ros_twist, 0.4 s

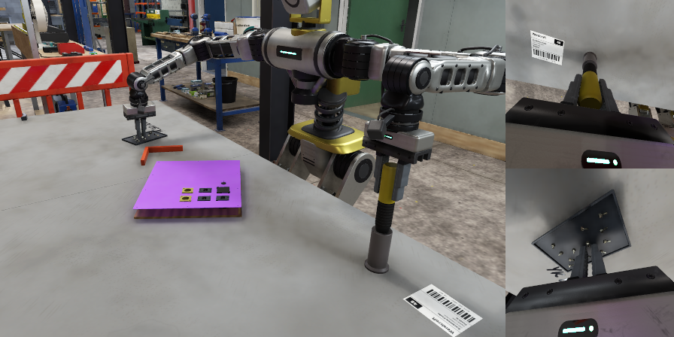R 413 -535 21, -1 -16 -99, 100 0 -1, 9. L 275 522 172, 2 1 -100, 0 -100 -1, 30. Base. Camera 836 921 485, -50 -77 -39, -84 55 0

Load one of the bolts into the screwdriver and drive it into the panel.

right_twist: {linear: {x: 0.001, y: 0.001, z: -0.007}, angular: {x: 0.00, y: 0.00, z: 0.00}}
right_gripper: {position: 0.009}
left_twist: {linear: {x: 0.000, y: 0.000, z: 0.000}, angular: {x: 0.00, y: 0.00, z: 0.00}}
left_gripper: {position: 0.020}
cmd_vel: {linear: {x: 0.000, y: 0.000}, angular: {z: 0.000}}
